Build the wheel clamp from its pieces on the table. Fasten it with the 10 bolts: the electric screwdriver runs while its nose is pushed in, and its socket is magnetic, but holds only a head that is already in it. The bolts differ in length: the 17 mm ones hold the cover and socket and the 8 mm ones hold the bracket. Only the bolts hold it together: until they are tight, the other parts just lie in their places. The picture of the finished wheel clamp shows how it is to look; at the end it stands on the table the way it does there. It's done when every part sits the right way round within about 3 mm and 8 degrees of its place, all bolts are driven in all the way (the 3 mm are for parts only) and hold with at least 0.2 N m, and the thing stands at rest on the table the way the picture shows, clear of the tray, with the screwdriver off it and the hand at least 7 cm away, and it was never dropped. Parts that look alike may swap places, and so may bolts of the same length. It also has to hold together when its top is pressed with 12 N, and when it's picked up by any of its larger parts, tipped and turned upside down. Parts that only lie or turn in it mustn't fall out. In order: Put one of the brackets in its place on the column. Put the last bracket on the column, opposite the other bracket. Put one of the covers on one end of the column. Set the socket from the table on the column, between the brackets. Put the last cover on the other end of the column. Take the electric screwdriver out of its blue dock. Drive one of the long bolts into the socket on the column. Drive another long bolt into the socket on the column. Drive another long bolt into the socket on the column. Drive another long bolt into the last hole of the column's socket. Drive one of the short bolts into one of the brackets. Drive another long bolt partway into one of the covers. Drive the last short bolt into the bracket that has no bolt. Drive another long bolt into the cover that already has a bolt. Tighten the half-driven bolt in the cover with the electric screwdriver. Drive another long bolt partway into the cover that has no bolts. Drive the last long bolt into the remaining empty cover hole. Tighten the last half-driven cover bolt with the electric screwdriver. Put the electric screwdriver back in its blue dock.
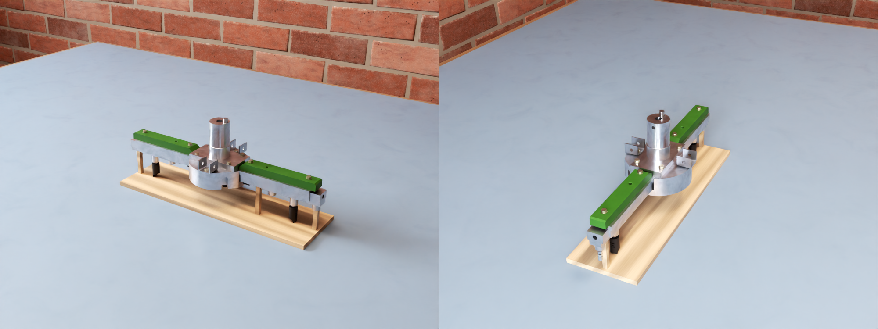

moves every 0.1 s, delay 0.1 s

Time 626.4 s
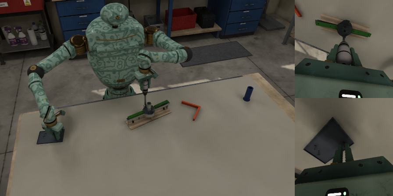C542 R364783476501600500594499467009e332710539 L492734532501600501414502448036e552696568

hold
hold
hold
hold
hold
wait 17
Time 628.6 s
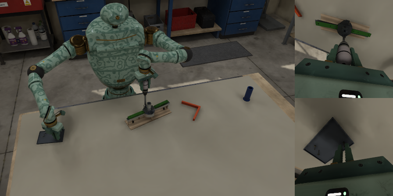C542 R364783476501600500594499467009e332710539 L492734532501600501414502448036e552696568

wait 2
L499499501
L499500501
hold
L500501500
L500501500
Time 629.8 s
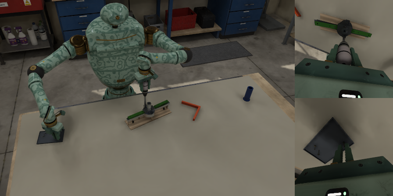C542 R364783476501600500594499467009e332710539 L492736532501600501414502448036e552697568

L499501501
L500501501
L500498501
hold
hold
hold
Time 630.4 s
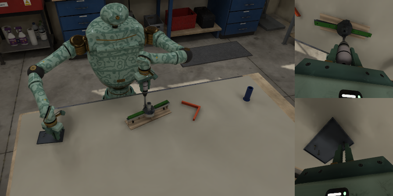C542 R364783476501600500594499467009e332710539 L492737532501600501414502448036e552698568

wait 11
L500499501
L500500501
L499500500
hold
hold
L500500501
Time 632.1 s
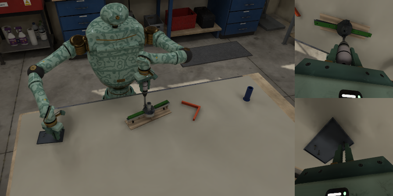C542 R364783476501600500594499467009e332710539 L492737532501600501414502448036e552698568

L501500502
L500501501
L499501500
hold
L500500500
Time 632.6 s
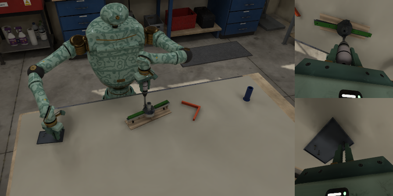C542 R364783476501600500594499467009e332710539 L492737532501600501414502448036e552698568

hold
hold
hold
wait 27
L501500499
hold
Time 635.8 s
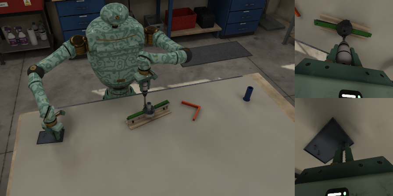C542 R364783476501600500594499467009e332710539 L492737532501600502414502448036e552698568

L501500500
L500499502
hold
L498500501
L498500500
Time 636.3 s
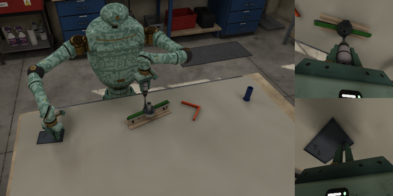C542 R364783476501600500594499467009e332710539 L492737532501600501414501448036e552698568

hold
L500499501
L500499501
hold
hold
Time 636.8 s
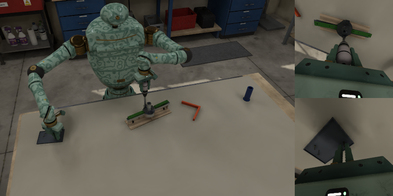C542 R364783476501600500594499467009e332710539 L492737532502600501414502448036e552698568

hold
hold
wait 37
L499501501
L499503501
L499504501
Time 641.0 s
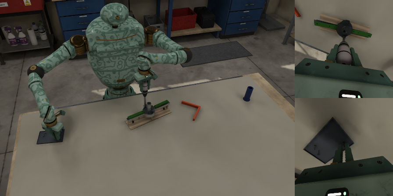C542 R364783476501600500594499467009e332710539 L492737532502600501414502448036e552698568

hold
L500502500
hold
hold
hold
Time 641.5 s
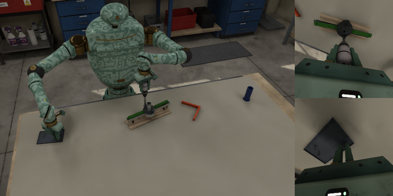C542 R364783476501600500594499467009e332710539 L492737532502600501414502448036e552698568

Le502495502
hold
L499502501
L499504501
hold
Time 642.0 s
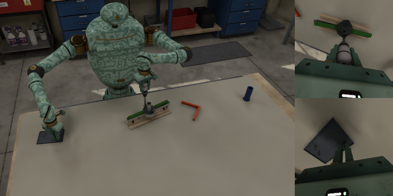C542 R364783476501600500594499467009e332710539 L492737532502600501414502448036e552696568

hold
hold
hold
L500503500
hold
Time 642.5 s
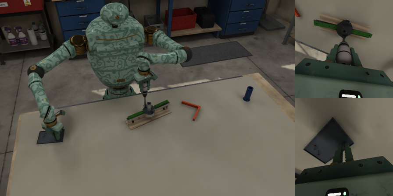C542 R364783476501600500594499467009e332710539 L491738532502600501414502448036e552696568

hold
L500503501
hold
hold
hold
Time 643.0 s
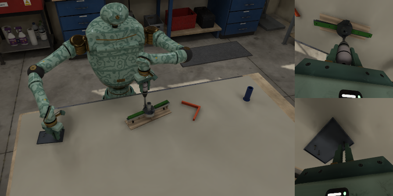C542 R364783476501600500594499467009e332710539 L492738532502600501414502448036e552696568

R501500501500502500500
R502501503500505500500 L500503500
R503502505500506500500
R502502504500505501500 L499503501
R501503502500503501500 L499503501
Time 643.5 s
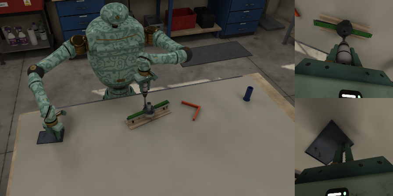C542 R365783477501600500592499462009e332710539 L492738532502600501414502448036e552697568

R501504500500501500500
R500504499
R500503500
R500503500 L500503501
hold
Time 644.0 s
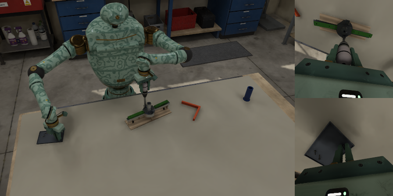C542 R365785477501600500591499459009e332711539 L491738532502600501414502448036e552696568

R500502500
L500503500
R500502500
R500500500
hold
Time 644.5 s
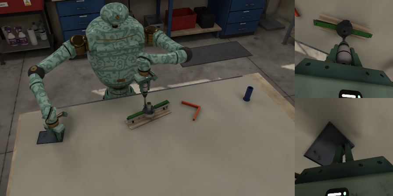C542 R365786477501600500591499459009e332711539 L492738532502600501415502448036e552697568

hold
hold
hold
hold
hold
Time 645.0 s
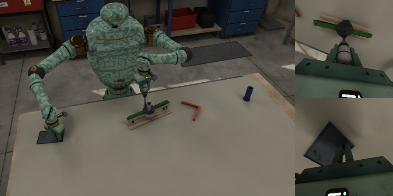C542 R365786477501600500591499459009e332711539 L492738532502600501414502448036e552697568

hold
R500500500500500500497
hold
hold
hold
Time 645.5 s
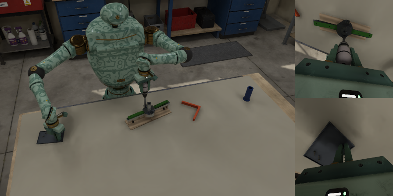C542 R365786477501600500591499459006e332711539 L492738532502600501414502448036e552697568

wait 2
R501499501
R500499502
R499498504
R498499505 L499503501
R499499506
R499500504
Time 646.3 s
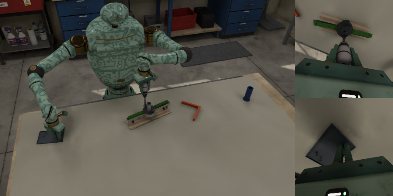C542 R365786479501600500591499459006e331711540 L491738532502600501414502448036e552697568

L500503500
hold
hold
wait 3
R500499500500500500504
hold
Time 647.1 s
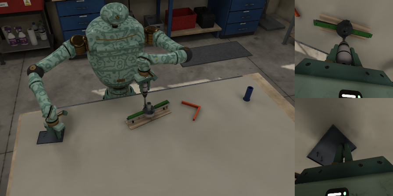C542 R365786479501600500591499459006e331711540 L492738532502600501414502448036e552697568

R500500499
R499500497
R498500495
R498500495
R498500496
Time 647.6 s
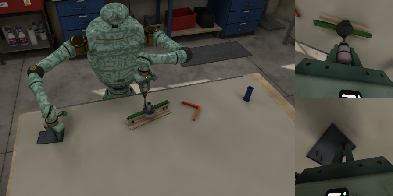C542 R364786478501600500591499459010e331711540 L492738532502600501414502448036e552697568

R498500498
hold
R500501501
hold
hold
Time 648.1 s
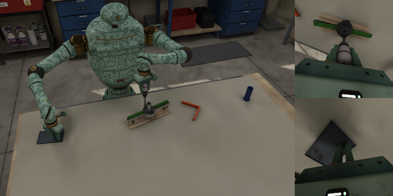C542 R364786477501600500591499459010e332711539 L492738532502600501414502448036e552697568

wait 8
R500499500500500500490
hold
hold
hold
hold
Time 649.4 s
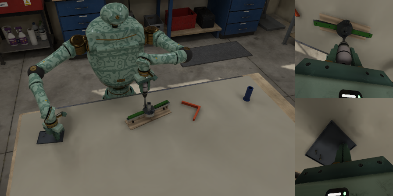C542 R364786477501600500591499459002e332711539 L492738532502600501414502448036e552697568

R499493500
R499485500
R499480501
R500481501
R501488501
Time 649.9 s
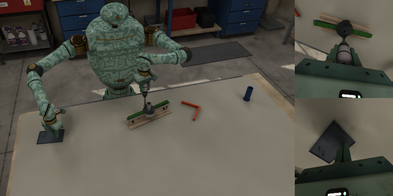C542 R363781477501600500591499459002e330709540 L492738532502600501414502448036e552697568

hold
hold
hold
hold
hold
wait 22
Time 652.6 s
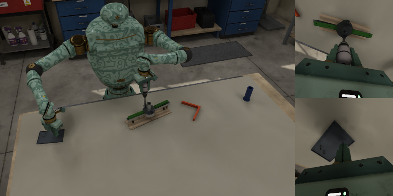C542 R364778477501600500591499459002e330708540 L492738532502600501414502448036e552697568

hold
R507498503500502498500 L500501501500497501500
R518497508500505496500 L500498501500493501500
R534497516501510492500 L500489501500494501500
R549497523501514488500 L500478502
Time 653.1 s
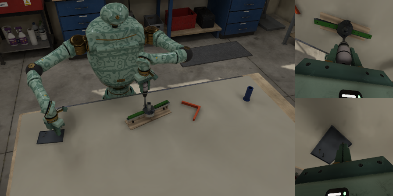C542 R369777479505600500589496455002e330708541 L492738532501600501418502443036e552696568

R555495527502515486500 L500475502500500501500
R555493527503515485500 L500482501500502502500
R555493526504515485500 L501488499499509507500
R555494525505515486500 L503489497498516513500
R557492527505516486500 L505490496496521518500
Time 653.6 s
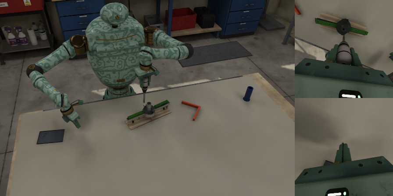C542 R396774492529596500570479432002e329711542 L492729532494600501413495450036e554691569

R558490528506516485500 L506492496495524521500
R557491527507515485500 L506493496493524521500
R555494526507514485500 L506493497492522519500
R554495525508513485500 L504494498493517515500e503527510
R554493525509513486500 L503496499495512510500
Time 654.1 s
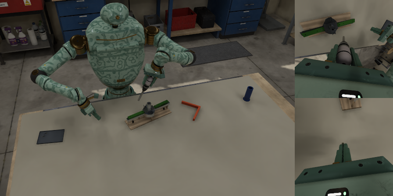C542 R425771506552586499543474413002e333719541 L495725530459591500409460490036e560707577

R556491527509513486500 L501498500497506505500
R557491529510513485500 L500499500499502502500
R557491528511513485500
R556492525511512485500
R553492523511510486500
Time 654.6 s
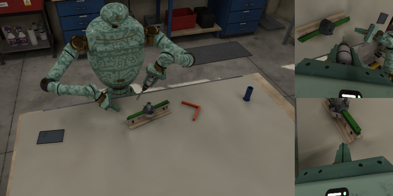C542 R454767519571570500515484402002e344732539 L495724530453588501412453499036e560712579

R551492523511510487500
R540493519509508489500
R527496513506505492500
R514498506503503496500
hold
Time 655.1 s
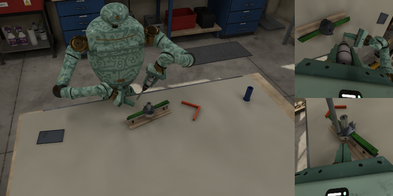C542 R474764528583556500501498400002e359746541 L495724530453588501412453499036e560712579

hold
hold
hold
hold
hold
hold
R500499501
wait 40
L500500501
L498505500
L496510500
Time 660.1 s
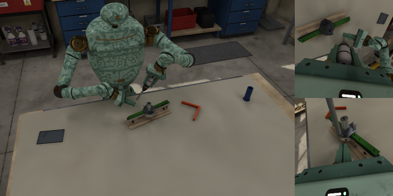C542 R475764529583556499500499400002e360747542 L495725530453588501412453499036e560713579

L494513500
L494513500
L496509500
L497504500
L498502501
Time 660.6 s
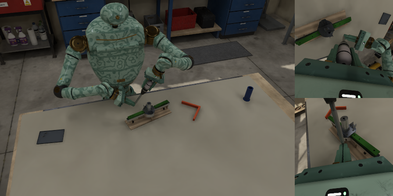C542 R475764529583556499500499400002e360747542 L493731529453588501412453499036e558717579

L498501501500499500500
R500498500 L498500501502496500500
L498499501504493500500
L499500502505492500500
L500501502505492501500
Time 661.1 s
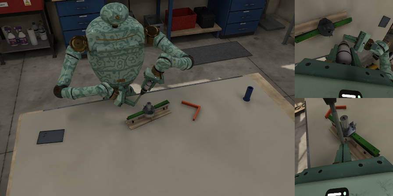C542 R474764529583556499500499400002e360747542 L492732529453588500412454493036e558717579

L501501501504492501500
L501500500505492500500
L501500499505492500500
L500500498505491500500
L498500499504491499500
